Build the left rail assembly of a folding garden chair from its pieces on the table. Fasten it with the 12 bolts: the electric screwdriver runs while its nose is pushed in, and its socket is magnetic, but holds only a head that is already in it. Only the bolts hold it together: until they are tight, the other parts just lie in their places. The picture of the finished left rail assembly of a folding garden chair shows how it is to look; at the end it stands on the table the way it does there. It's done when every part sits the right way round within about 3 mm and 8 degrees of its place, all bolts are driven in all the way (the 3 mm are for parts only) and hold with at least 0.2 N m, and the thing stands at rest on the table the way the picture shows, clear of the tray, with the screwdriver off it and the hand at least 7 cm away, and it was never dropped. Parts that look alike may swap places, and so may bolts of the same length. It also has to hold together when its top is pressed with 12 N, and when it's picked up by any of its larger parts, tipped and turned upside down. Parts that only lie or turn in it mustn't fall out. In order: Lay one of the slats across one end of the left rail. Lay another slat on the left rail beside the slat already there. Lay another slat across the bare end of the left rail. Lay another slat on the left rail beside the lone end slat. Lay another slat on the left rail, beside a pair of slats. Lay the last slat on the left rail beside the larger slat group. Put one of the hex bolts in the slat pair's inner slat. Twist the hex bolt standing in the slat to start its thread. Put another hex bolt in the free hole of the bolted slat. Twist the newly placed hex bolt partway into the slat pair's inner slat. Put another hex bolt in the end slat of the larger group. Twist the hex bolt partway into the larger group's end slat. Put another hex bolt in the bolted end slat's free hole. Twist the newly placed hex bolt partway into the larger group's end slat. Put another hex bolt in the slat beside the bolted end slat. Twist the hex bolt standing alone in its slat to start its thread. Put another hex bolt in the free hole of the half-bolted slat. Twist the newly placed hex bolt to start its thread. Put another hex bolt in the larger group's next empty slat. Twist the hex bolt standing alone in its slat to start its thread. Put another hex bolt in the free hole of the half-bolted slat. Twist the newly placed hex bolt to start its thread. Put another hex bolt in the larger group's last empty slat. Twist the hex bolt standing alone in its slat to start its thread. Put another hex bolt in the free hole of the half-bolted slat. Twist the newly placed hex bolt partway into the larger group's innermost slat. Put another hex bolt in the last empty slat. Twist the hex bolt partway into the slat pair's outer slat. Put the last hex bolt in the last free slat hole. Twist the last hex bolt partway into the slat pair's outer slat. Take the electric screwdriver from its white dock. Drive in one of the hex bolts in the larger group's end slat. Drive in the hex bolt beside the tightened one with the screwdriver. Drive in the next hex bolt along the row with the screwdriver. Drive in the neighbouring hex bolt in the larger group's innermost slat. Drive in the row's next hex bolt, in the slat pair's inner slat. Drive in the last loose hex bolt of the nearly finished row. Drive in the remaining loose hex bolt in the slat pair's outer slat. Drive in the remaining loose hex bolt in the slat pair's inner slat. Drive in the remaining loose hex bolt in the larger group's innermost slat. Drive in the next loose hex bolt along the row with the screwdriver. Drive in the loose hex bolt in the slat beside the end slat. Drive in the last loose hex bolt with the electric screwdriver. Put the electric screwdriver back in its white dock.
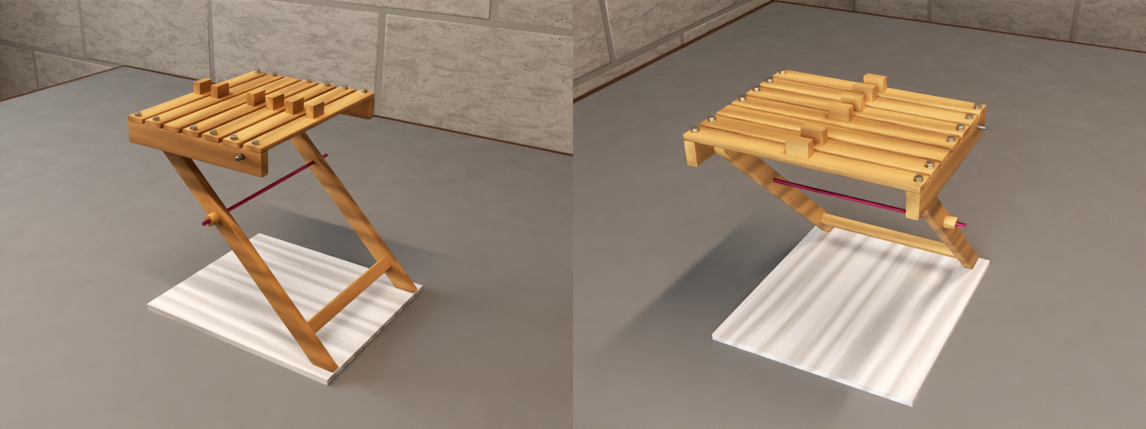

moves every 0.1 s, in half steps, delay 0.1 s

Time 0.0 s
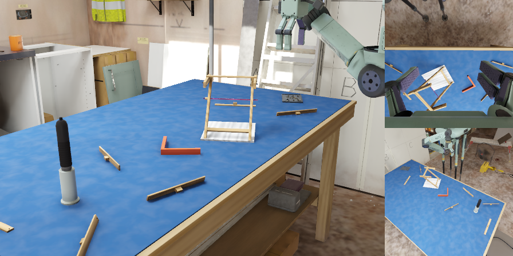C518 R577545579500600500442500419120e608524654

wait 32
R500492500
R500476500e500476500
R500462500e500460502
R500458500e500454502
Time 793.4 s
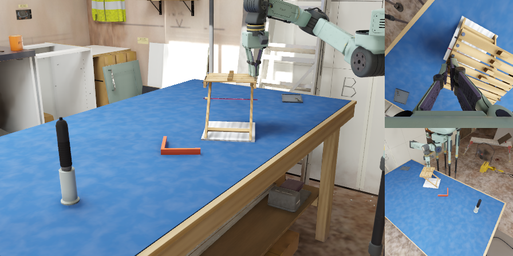C518 R558576646501600503404502473005e624536701

R502502502
R504504500
R504504498
R502502498
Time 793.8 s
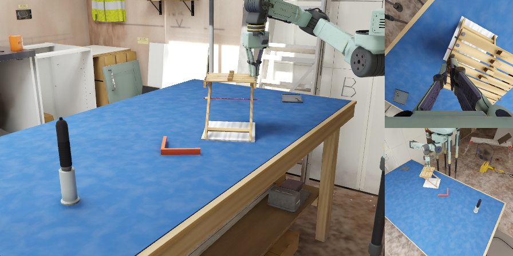C518 R558576646500600503404501473005e625536701

R498504500500508498500
R500504500500536498500
R504502500500562500500
R504502500500574500500
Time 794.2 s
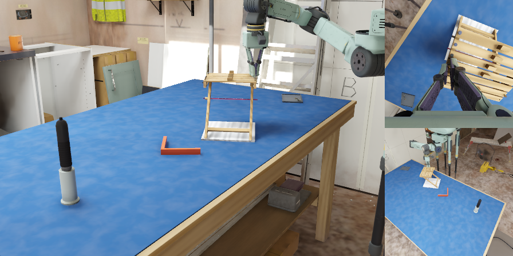C518 R558576646501600503400501496005e626533700

R504504498498578500500
R504504498500578500500
R504504498500576500500
R504504496500578500500
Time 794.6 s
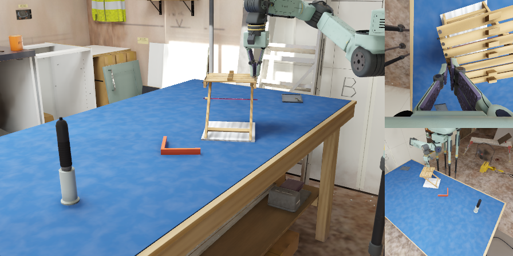C518 R559576646502600501414501550005e629527699

R504504496500578500500
R502504496500578500500
R502504496498578500500
R502504496498578500500
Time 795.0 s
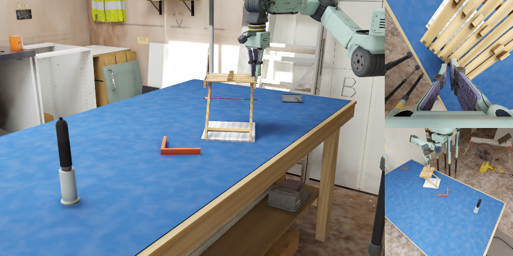C518 R560576645502600500448501585005e632522697

R500504494500578500500
R500504494500578498500
R500504494500576500500
R500504496500578500500
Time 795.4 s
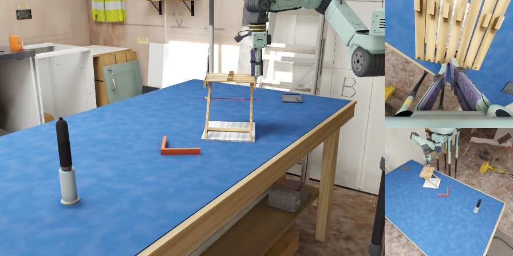C518 R560576644502600499502501600005e635514694

R498504496500572500500
R498504498500544500500
hold
hold
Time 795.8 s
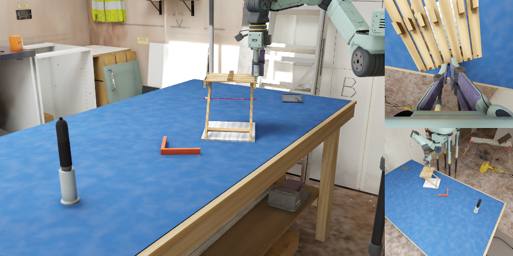C518 R560576643501600498541501591005e637510691

hold
Re494514508
hold
hold
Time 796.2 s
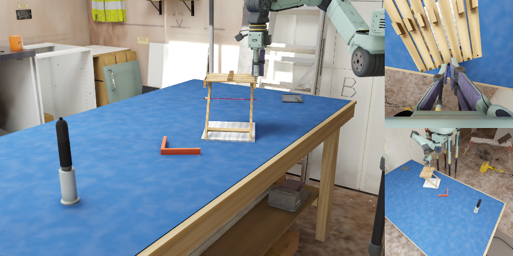C518 R560576643501600498541501591005e636511692

R500504500500500500514
R500504500500500500506
hold
hold
